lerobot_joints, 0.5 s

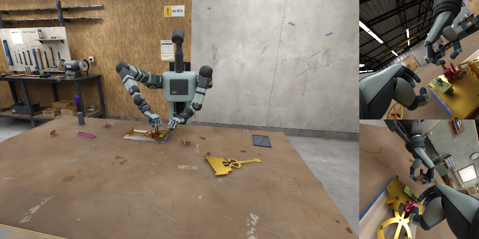R joints 127 38 30 106 4 -12 -83, 526 -134 62, 13 7 -99, 44 89 12, 7, tips 14 25 90, 15 53 92, 5 36 62, -8 34 55. L joints 117 -4 16 108 -36 57 -33, 546 -47 55, 44 -50 -75, -76 24 -60, 8, tips 15 -25 91, 15 -54 92, 5 -36 62, -8 -34 55. Torso joints 606. Base. Camera 1648 56 526, -94 -3 -34, -3 100 0
{"right_j1.pos": 126.6, "right_j2.pos": 37.7, "right_j3.pos": 30.5, "right_j4.pos": 105.7, "right_j5.pos": 4.2, "right_j6.pos": -11.8, "right_j7.pos": -83.0, "right_grip.pos": 9, "right_thumb_x.pos": 14.1, "right_thumb_y.pos": 25.1, "right_thumb_z.pos": 90.3, "right_index_x.pos": 15.2, "right_index_y.pos": 53.4, "right_index_z.pos": 92.1, "right_middle_x.pos": 5.3, "right_middle_y.pos": 36.4, "right_middle_z.pos": 62.4, "right_ring_x.pos": -8.3, "right_ring_y.pos": 33.6, "right_ring_z.pos": 55.3, "left_j1.pos": 116.5, "left_j2.pos": -4.1, "left_j3.pos": 15.6, "left_j4.pos": 108.1, "left_j5.pos": -35.6, "left_j6.pos": 56.5, "left_j7.pos": -32.6, "left_grip.pos": 10, "left_thumb_x.pos": 14.6, "left_thumb_y.pos": -24.8, "left_thumb_z.pos": 90.6, "left_index_x.pos": 14.5, "left_index_y.pos": -54.3, "left_index_z.pos": 91.9, "left_middle_x.pos": 5.2, "left_middle_y.pos": -36.4, "left_middle_z.pos": 61.9, "left_ring_x.pos": -8.2, "left_ring_y.pos": -33.6, "left_ring_z.pos": 55.5, "t1.pos": 606.1, "forward.pos": 0.0, "left.pos": 0.0, "turn_left.pos": 0.0}

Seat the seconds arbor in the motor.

{"right_j1.pos": 123.3, "right_j2.pos": 37.4, "right_j3.pos": 30.2, "right_j4.pos": 104.3, "right_j5.pos": 2.0, "right_j6.pos": -10.7, "right_j7.pos": -84.3, "right_grip.pos": 9, "right_thumb_x.pos": 14.2, "right_thumb_y.pos": 24.8, "right_thumb_z.pos": 90.3, "right_index_x.pos": 15.2, "right_index_y.pos": 53.4, "right_index_z.pos": 92.1, "right_middle_x.pos": 5.2, "right_middle_y.pos": 36.4, "right_middle_z.pos": 62.5, "right_ring_x.pos": -8.3, "right_ring_y.pos": 33.6, "right_ring_z.pos": 55.4, "left_j1.pos": 116.5, "left_j2.pos": -4.1, "left_j3.pos": 15.6, "left_j4.pos": 108.1, "left_j5.pos": -35.7, "left_j6.pos": 56.6, "left_j7.pos": -32.7, "left_grip.pos": 11, "left_thumb_x.pos": 14.3, "left_thumb_y.pos": -24.1, "left_thumb_z.pos": 90.6, "left_index_x.pos": 15.2, "left_index_y.pos": -53.5, "left_index_z.pos": 91.9, "left_middle_x.pos": 5.2, "left_middle_y.pos": -36.5, "left_middle_z.pos": 62.1, "left_ring_x.pos": -8.2, "left_ring_y.pos": -33.6, "left_ring_z.pos": 55.6, "t1.pos": 606.1, "forward.pos": 0.0, "left.pos": 0.0, "turn_left.pos": 0.0}
